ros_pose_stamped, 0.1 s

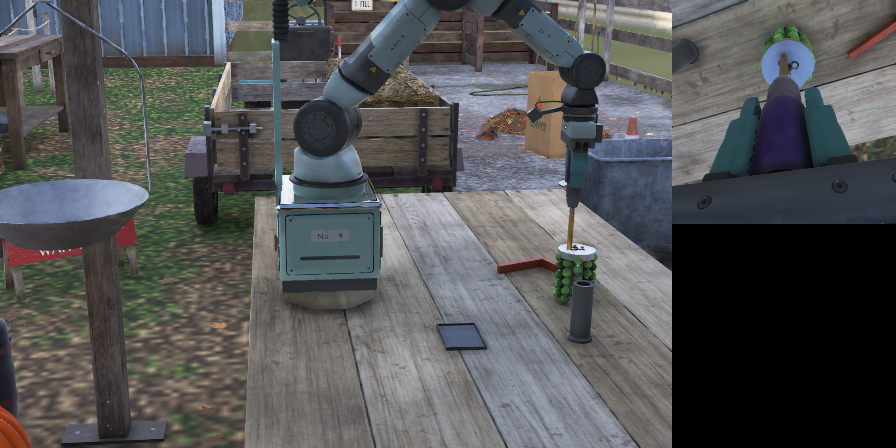R 500 -93 269, 1 0 -100, 12 99 0, 35. Camera -119 -1804 694, 7 96 -28, 100 -8 0
pose: {position: {x: 0.4998, y: -0.0930, z: 0.2686}, orientation: {x: 0.060, y: 0.998, z: 0.001, w: 0.003}}
gripper: {position: 0.0346}

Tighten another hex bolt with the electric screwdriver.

pose: {position: {x: 0.4980, y: -0.0933, z: 0.2576}, orientation: {x: 0.061, y: 0.998, z: 0.001, w: -0.001}}
gripper: {position: 0.0246}
